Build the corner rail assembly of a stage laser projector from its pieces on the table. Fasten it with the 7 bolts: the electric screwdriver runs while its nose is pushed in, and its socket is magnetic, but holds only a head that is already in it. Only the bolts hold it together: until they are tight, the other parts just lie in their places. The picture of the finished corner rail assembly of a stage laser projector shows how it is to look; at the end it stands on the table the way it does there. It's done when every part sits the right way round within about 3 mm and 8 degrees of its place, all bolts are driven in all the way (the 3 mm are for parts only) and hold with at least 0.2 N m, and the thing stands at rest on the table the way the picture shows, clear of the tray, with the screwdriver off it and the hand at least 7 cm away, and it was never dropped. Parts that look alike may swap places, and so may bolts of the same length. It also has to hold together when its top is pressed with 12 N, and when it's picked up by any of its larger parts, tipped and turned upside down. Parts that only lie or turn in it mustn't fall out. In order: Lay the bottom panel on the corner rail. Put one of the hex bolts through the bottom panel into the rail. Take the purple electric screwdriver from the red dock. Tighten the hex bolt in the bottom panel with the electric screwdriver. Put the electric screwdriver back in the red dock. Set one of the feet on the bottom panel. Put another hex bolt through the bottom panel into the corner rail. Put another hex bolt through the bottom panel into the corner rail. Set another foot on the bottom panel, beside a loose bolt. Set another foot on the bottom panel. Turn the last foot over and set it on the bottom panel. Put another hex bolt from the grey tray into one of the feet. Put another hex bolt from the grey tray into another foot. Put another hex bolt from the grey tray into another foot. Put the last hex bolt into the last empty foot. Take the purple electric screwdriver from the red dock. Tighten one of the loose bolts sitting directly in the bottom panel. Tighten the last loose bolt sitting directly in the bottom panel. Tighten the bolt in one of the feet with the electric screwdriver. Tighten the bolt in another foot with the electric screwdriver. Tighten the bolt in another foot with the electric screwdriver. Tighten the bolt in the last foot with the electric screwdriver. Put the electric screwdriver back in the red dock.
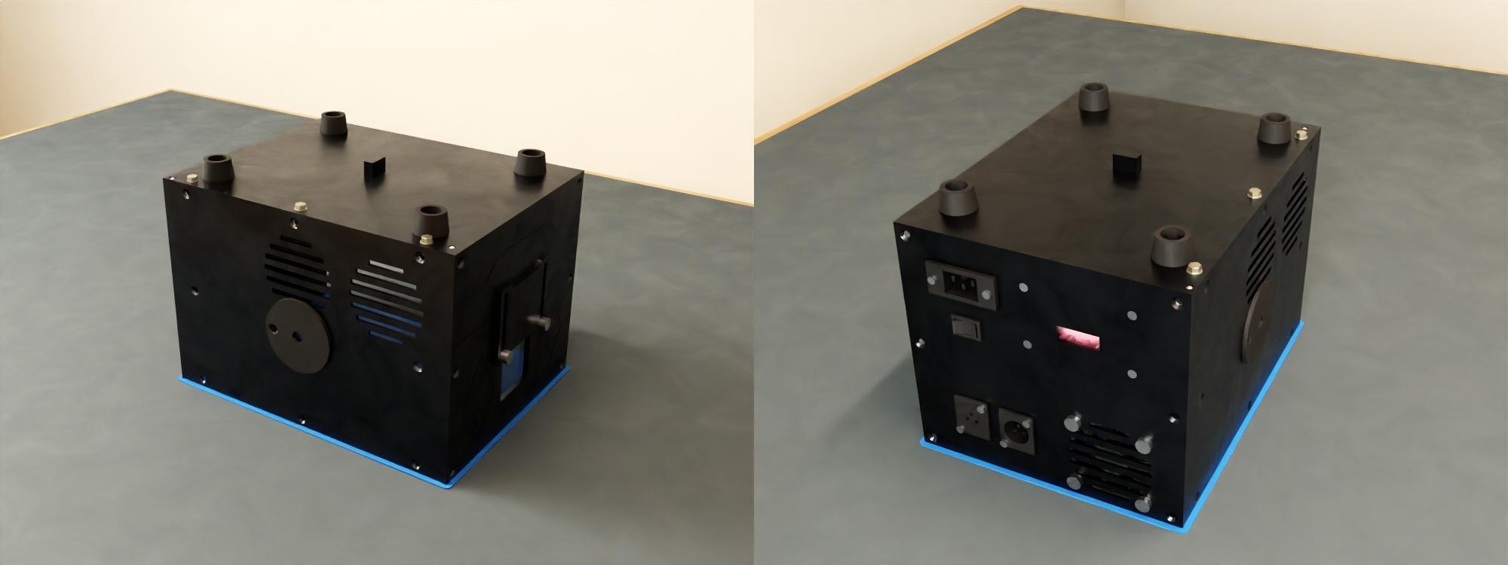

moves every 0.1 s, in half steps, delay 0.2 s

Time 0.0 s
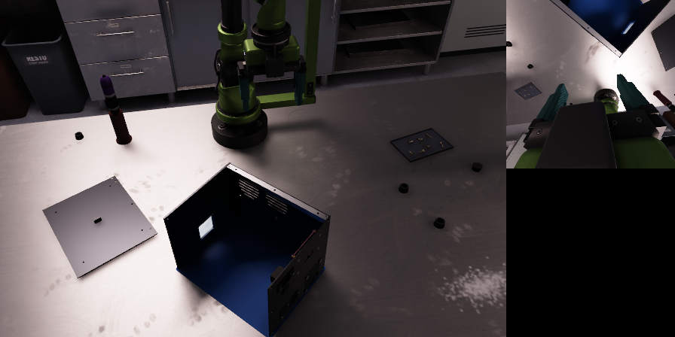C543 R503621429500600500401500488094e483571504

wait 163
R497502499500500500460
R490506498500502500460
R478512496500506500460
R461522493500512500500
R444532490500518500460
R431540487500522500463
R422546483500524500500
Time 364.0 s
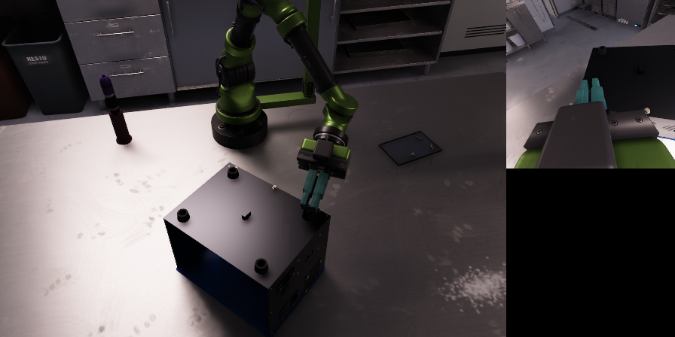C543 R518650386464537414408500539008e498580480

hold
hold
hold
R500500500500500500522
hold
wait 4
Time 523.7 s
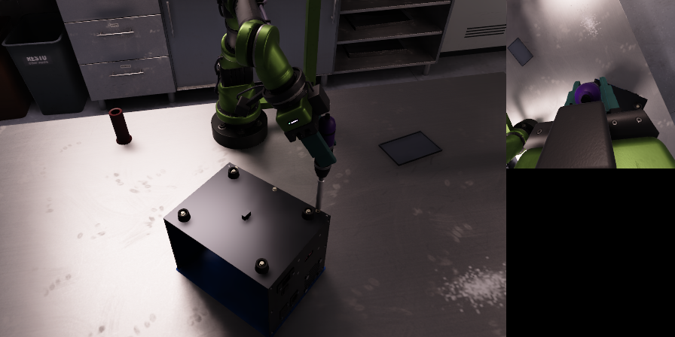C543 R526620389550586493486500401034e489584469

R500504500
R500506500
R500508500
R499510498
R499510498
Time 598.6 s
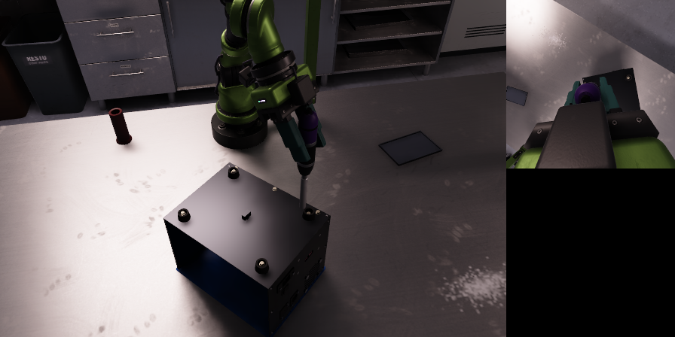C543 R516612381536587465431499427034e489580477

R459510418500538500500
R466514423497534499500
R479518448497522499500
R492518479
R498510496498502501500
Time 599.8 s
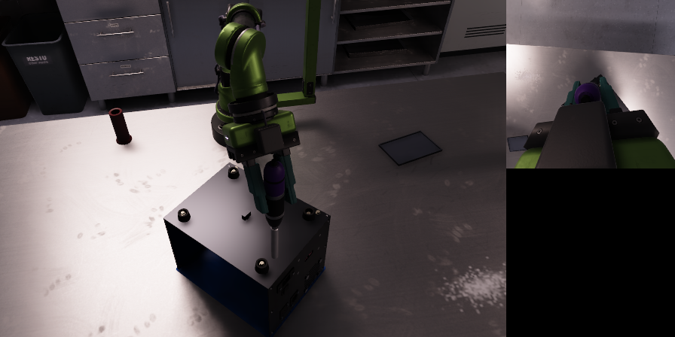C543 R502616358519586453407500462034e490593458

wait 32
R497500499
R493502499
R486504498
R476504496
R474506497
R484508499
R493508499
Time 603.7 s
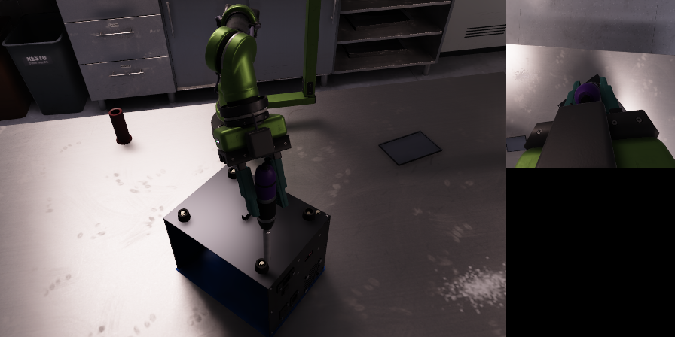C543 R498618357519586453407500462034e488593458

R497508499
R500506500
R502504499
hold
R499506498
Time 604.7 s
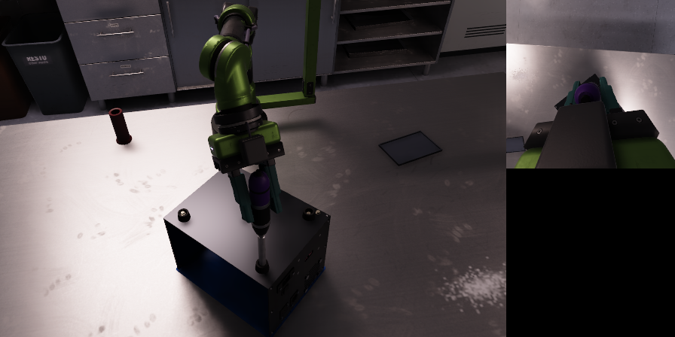C543 R497620357519586453407500462034e488592459

R499504498
hold
R498504496
R499502498
hold
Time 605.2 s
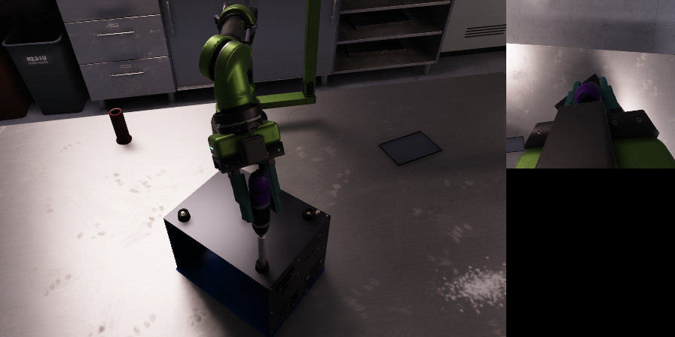C543 R497620357519586453407500462034e488592459

R499504498
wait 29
R499504498500504500500
R500502500500514500500
R501502502500520500500
R500502500500522500500e523496511
R499502498500522500500
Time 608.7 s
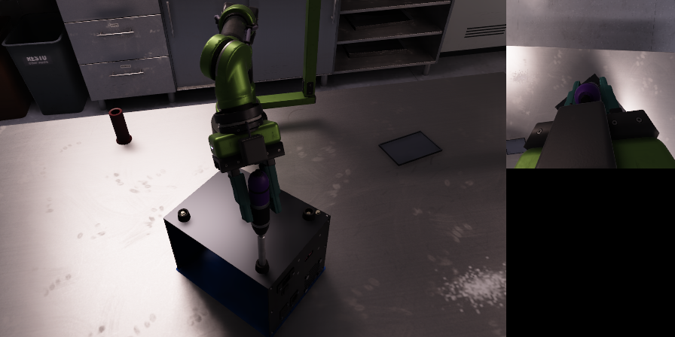C543 R497620357517586452406500467034e488592459

R499502498501524502500
R496502497500524500500
R496500497498522501500
R496500497498522501500
R496500496498522501500
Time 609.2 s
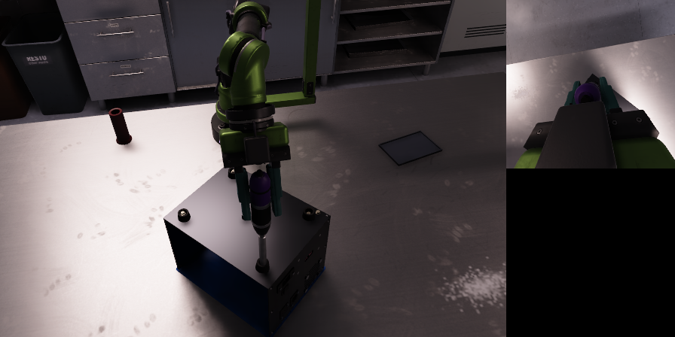C543 R496620357506586450401500488034e493591460

R496500496498524501500
R496498496498524501500
R498498496498522501500
R499496498500522500500
R499498498500522500500
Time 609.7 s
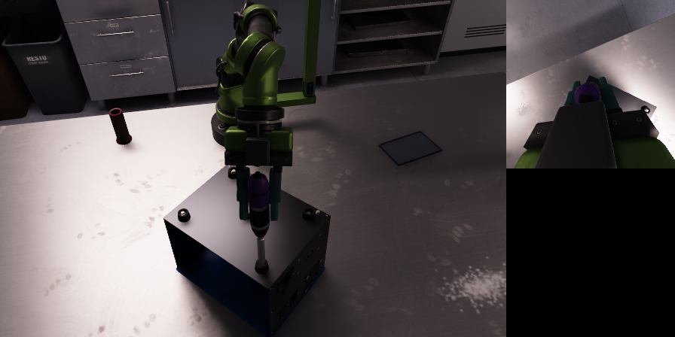C543 R495621356495586450400500510034e497593459

R497498499498522501500
R498498501498518501500
R499498503
R502498504500502500500
R502498504
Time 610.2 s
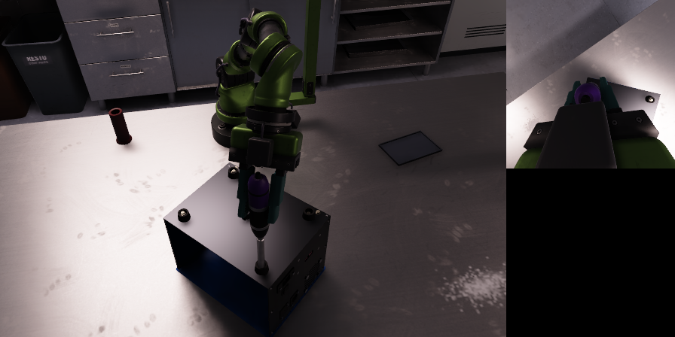C543 R495620356485586451405500530034e500596457

R502500504
hold
hold
hold
hold
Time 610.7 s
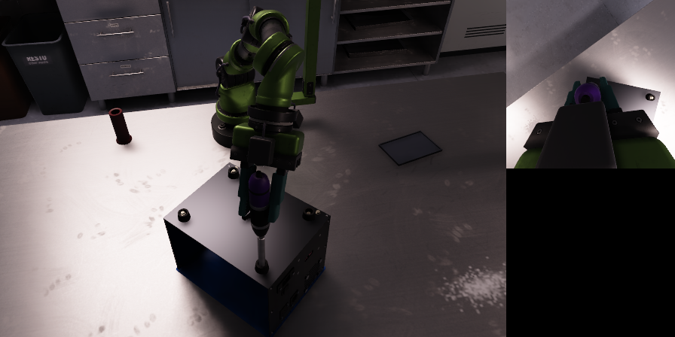C543 R495621356484586452405500531034e500595458

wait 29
R500502500
R500506500
R500506500
R502508499502500499500
hold
R500510500
hold
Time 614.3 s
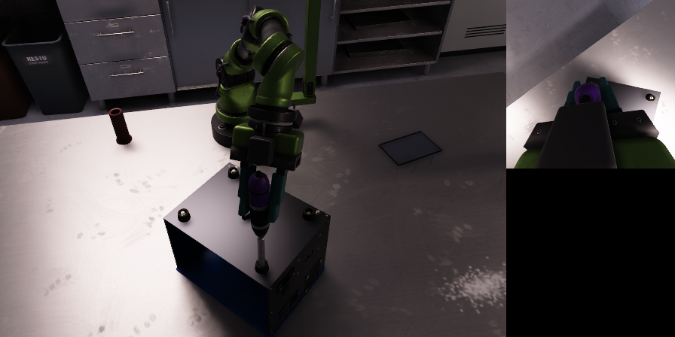C543 R495621356484586451405500530034e500595458

hold
R502510499
hold
hold
R500510500
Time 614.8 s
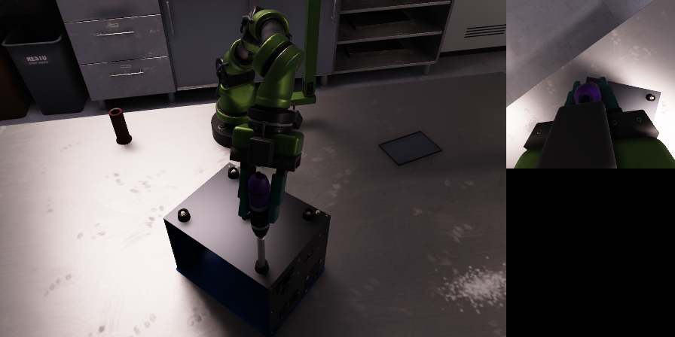C543 R495621356484586452405500530034e500595458

R500512500
hold
R502510499
R502510499
hold
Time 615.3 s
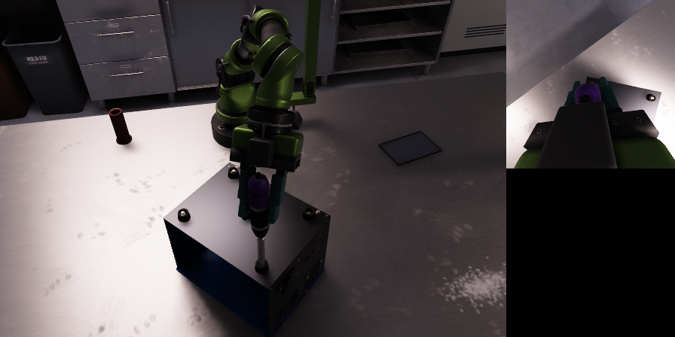C543 R495621356484586451405500530034e500595459

hold
R500512500
hold
R500512500
hold
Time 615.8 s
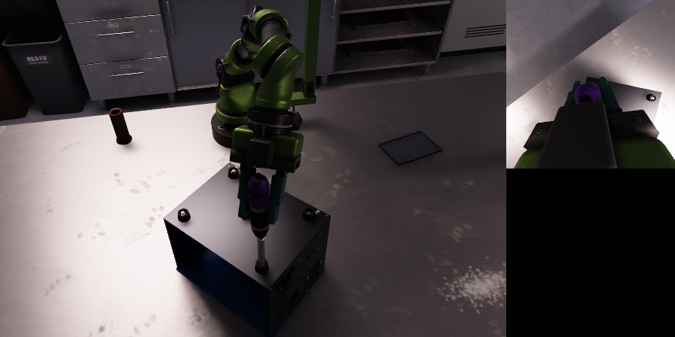C543 R495622356485586451405500530034e500595459

R502512499
hold
R502512499
hold
R502512499
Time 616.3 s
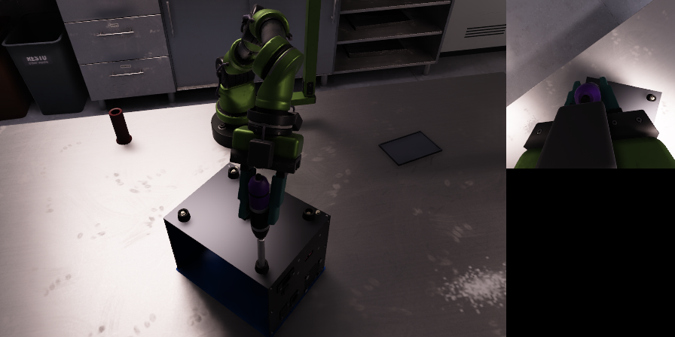C543 R495622356484586451405500530034e500595459

hold
hold
hold
hold
hold
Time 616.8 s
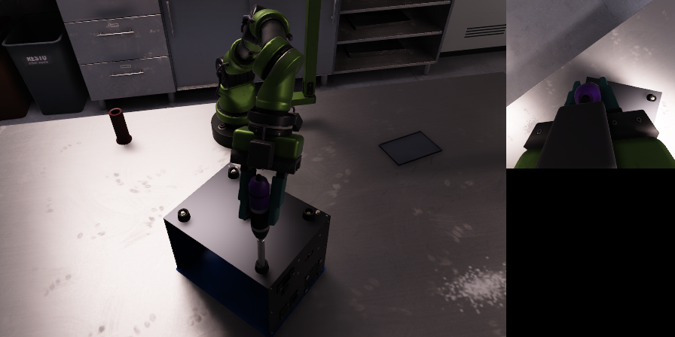C543 R495622356484586451405500530034e501595459

hold
hold
hold
hold
hold
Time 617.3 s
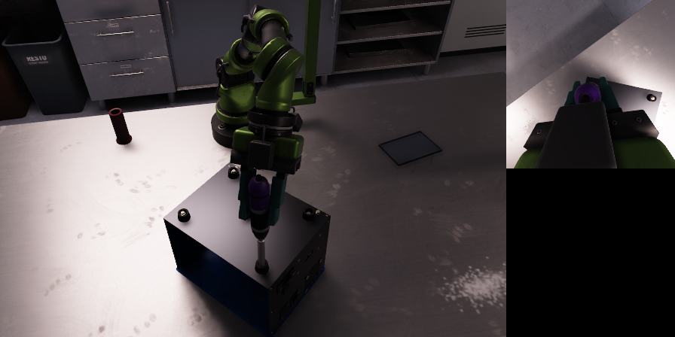C543 R495622356484586452405500530034e501595459

hold
hold
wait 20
R502508499
R502506499
R502502499
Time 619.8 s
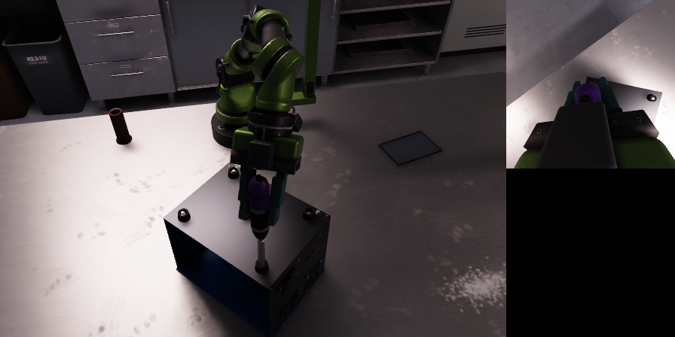C543 R495622356484586452405500530035e501595459

R500502500
hold
R500506500
R502508499
R503510501
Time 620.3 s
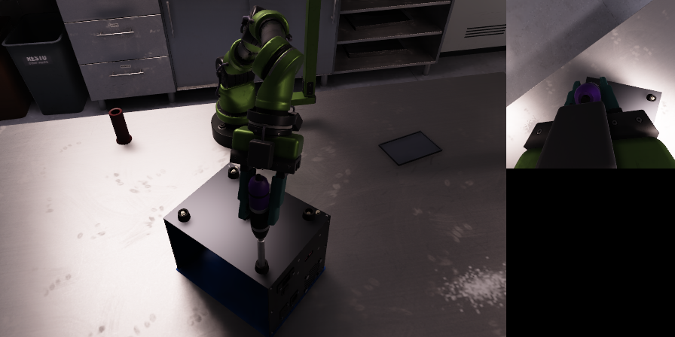C543 R495622356484586452405500530035e500595458

hold
hold
R500508500
hold
hold
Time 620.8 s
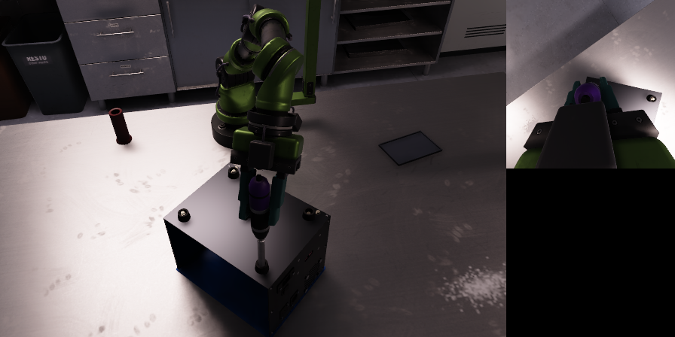C543 R495622356485586451405500530035e501595459

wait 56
R502506499
R500502500
R500496500
R500486500
R499470503
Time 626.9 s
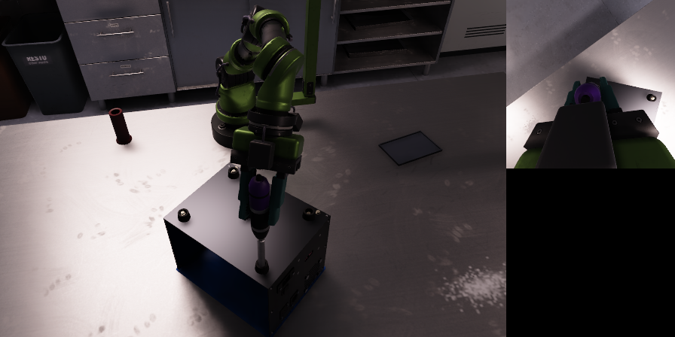C543 R495622356484586452405500530035e500595459

R492458511
R470468526500502500500
R447478542500506500500
R430490557500506500500
R419496567500506500500
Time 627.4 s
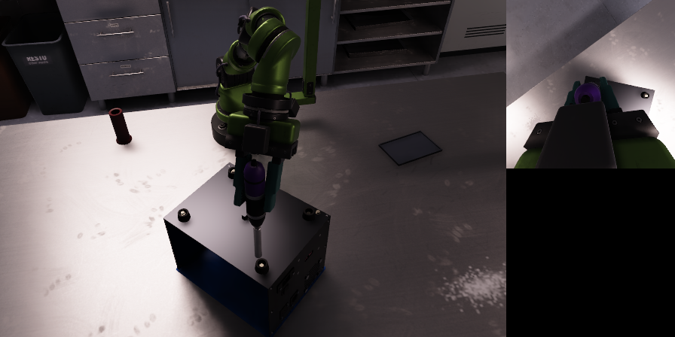C543 R492616359484586452405500531035e498594459

R414498570500506500500
R418498568500506500500
R424500563502506499500
R437504554502506499500
R464512531
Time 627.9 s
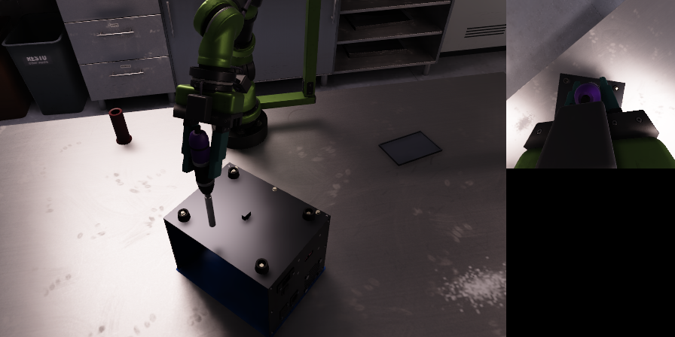C543 R471614376482586452407500536035e493579479

R487514511
hold
R500500500
hold
hold
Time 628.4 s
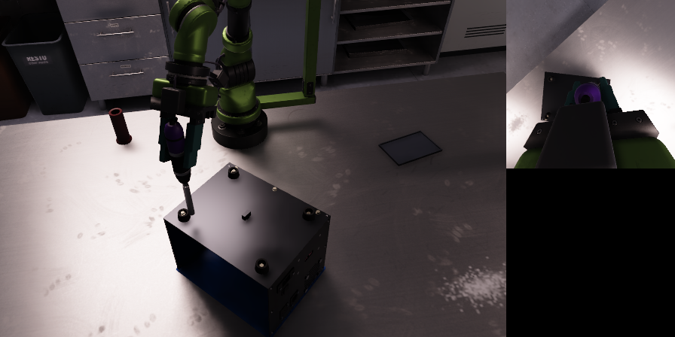C543 R462617384481587454408501539035e489576486

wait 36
R499498503
R496500504
R487502509
R480504514
R480506514
R481506512
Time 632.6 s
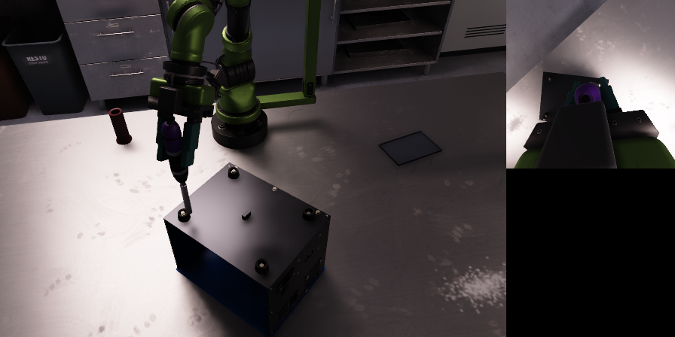C543 R460617385481586454408500539035e488575487

R488508508
R496508502
R502506499
R502504499500498500500
R502502499500486500500
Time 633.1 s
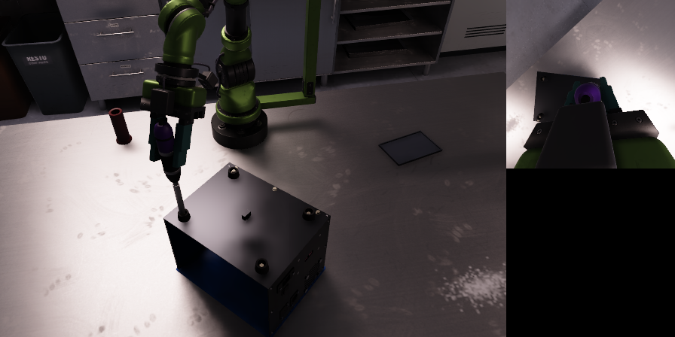C543 R457620387481586454408501539035e487574489

R502504499500472500500
R503504501500464500500
R504500500500462500500
R504498500502464499500
R504498498502464499500
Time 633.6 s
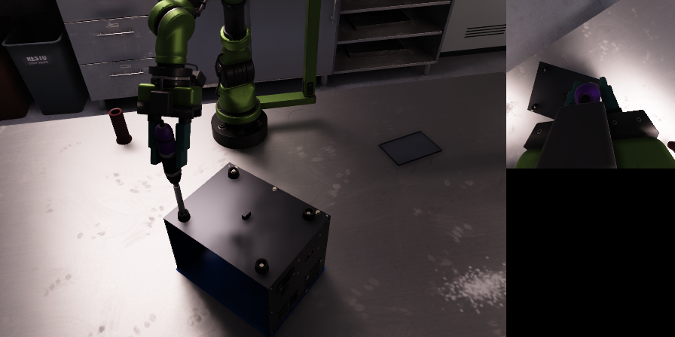C543 R457620387491586450402501518035e485574490

R504498498500464500500
R504498500498464501500
R504498500500464500500
R504498500501464502500
R504498500500464500500
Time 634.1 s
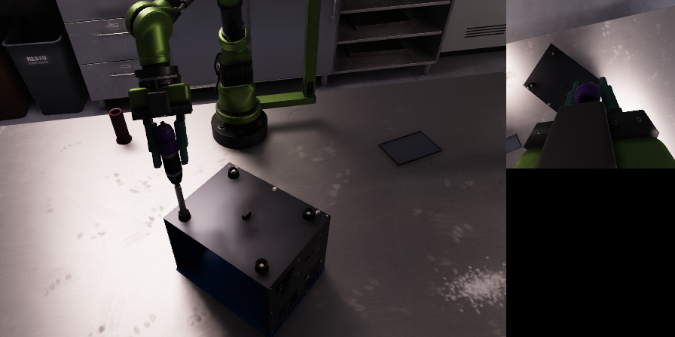C543 R459620387509586450401501484035e482575488

R504498500500464500500
R504500500500464500500
R504500500498462501500
R503500501498462501500
R503498501500466500500
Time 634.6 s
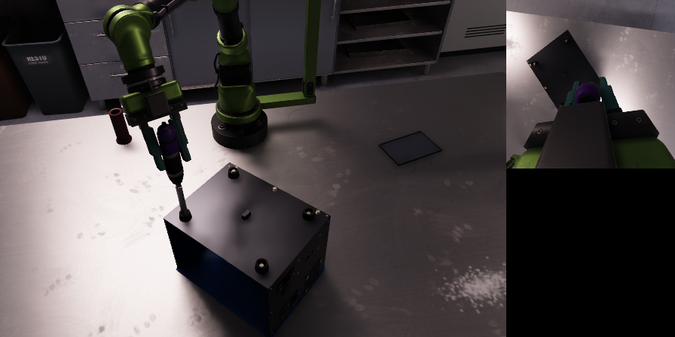C543 R460620386525587457413501451035e479577482

R501498502500478500500
hold
R496498502
R496500502
hold
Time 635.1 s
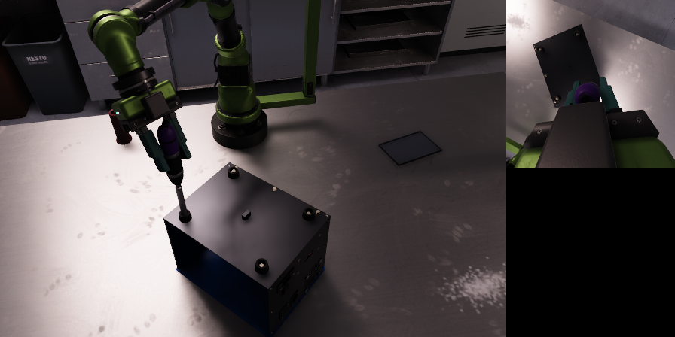C543 R460620387533586462425500434035e476579478

hold
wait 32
R499498503
hold
R499498498
hold
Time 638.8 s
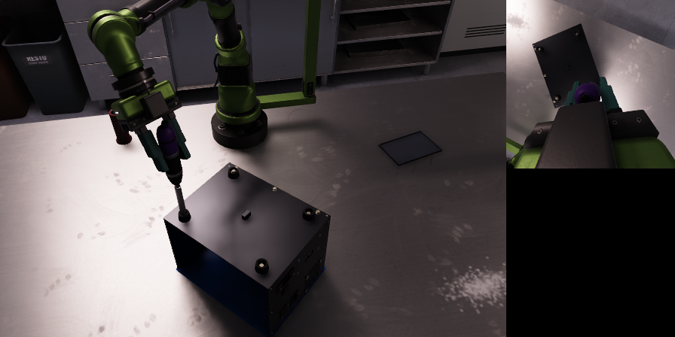C543 R460620387533586462425500434035e476579478

R504500498
hold
R502498504
R500500504
R497500504
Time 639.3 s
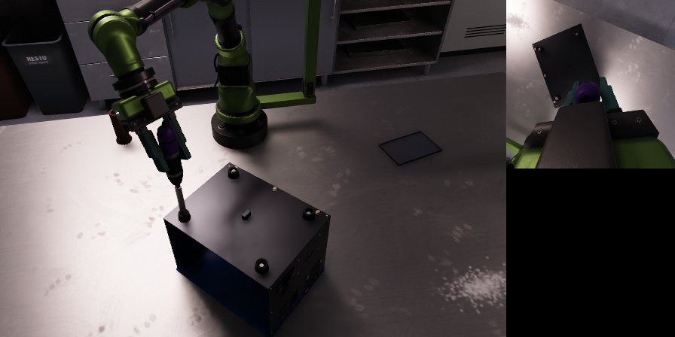C543 R460621387533587463425500434035e476579478

R496500500
R496500497
R500502496
R503502496
R504500500
